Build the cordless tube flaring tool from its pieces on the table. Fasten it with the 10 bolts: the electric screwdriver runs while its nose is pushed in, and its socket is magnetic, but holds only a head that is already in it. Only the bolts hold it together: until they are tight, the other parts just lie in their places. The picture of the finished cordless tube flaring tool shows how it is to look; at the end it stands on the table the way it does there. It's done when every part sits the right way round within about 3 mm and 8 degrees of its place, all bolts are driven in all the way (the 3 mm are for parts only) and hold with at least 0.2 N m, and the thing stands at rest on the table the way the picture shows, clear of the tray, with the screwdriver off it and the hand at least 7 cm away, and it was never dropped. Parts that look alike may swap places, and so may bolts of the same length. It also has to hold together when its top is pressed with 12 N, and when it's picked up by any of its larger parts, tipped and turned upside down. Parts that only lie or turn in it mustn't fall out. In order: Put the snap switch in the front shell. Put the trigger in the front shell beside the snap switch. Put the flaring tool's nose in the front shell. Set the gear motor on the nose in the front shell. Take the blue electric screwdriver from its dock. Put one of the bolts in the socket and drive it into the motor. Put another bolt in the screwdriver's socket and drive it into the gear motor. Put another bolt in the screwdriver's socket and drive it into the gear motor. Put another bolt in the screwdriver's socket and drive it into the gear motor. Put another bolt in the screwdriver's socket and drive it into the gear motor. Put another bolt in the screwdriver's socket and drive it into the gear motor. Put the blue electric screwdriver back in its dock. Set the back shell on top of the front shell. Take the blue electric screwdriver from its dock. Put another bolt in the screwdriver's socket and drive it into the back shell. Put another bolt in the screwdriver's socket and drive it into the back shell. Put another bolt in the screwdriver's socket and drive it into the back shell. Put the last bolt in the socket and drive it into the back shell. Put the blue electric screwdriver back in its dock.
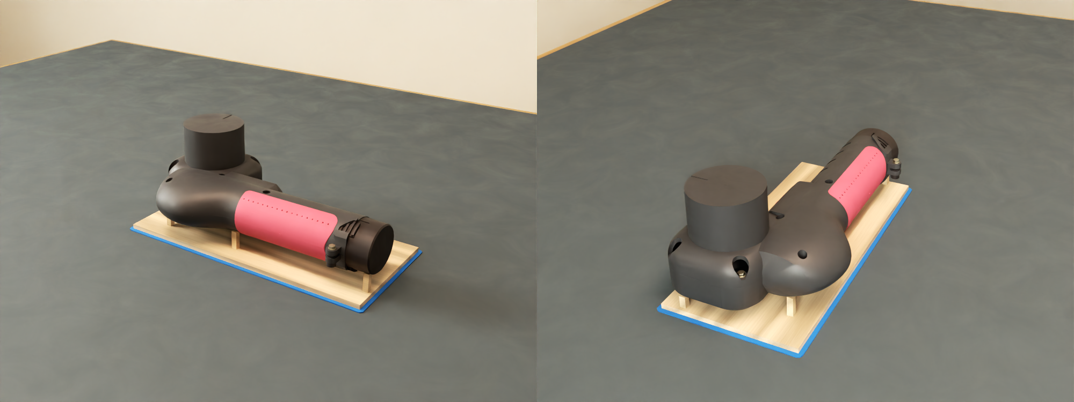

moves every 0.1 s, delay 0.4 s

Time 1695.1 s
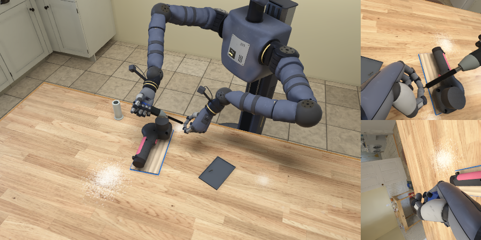C544 R461686445514475404444578471000t537565602i520537570m506536570r491532568l479529565e476642567 L504720462437565542524464590000t518461606i519448608m506455563r490457556l478458551e608665423

L500500501496497500500
Rm499509484 L500500500501501500500
L501501499507505500500
L501500499
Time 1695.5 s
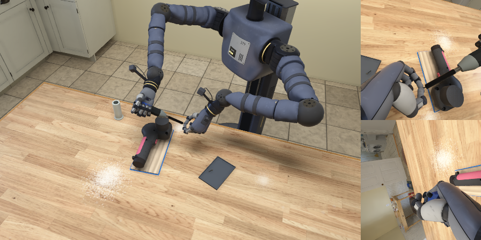C544 R461686445514475404444577471000t537565602i520537570m506536570r491532568l479529565e476642566 L504720462438564545525462589000t518461606i519448608m506455563r490457556l478458551e608664423

L501499500499499500500
Ri500506485 L500498501496497500500
hold
Rm500508483
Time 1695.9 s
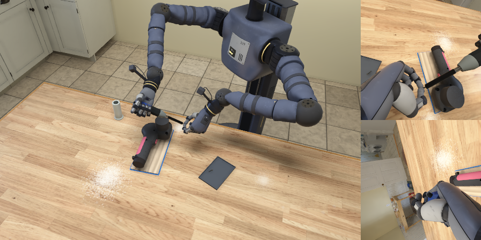C544 R461686445514475404443577471000t537565602i520537570m505536570r491532568l479529565e476642566 L504720462439563548527459587000t518461606i519448608m506455563r490457556l478458551e609664423

Ri501506485
Rl499510481
hold
hold
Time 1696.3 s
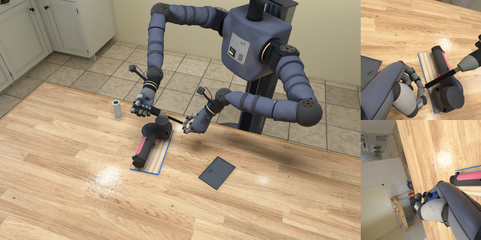C544 R461686445514475404444577471000t537565602i520537570m505536570r491532568l479529565e476642566 L504720462438564546525461589000t518461606i519448608m506455563r490457556l478458551e608664423

hold
Rm501509483l500510481
hold
hold
hold
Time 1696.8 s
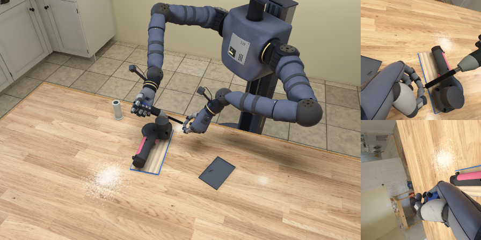C544 R461686445514475404443577471000t537565602i520537570m506536570r491532568l478529565e476642566 L504720462438564546525461589000t518461606i519448608m506455563r490457556l478458551e608664423

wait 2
L500500501t500491495i502511491
Rr500510478 Lt500496498i501505497
Lt500501500i500499500
Rm500508483l501510481 Lt500502500i499498500
Rr499510478 Lt500504500i499496500
Lt500505500i499495500
Li499493500m500500502r500502503l500500502
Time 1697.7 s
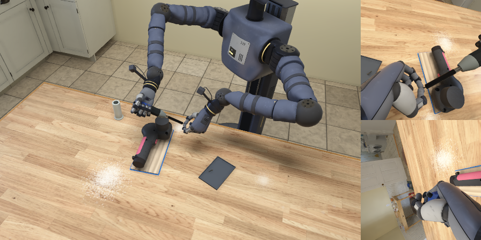C544 R461686445514475404443577471000t537565602i520537570m506536570r491532568l478529565e476642566 L504720462438564546525461589000t518461606i520448608m506455563r490457556l478458551e608664423

Lm500502507r500502506l501502505
Rl500510481 Lm500501508r500502506l500502503
Lm500501508r500500503l501502505
Lr500500502l500501504
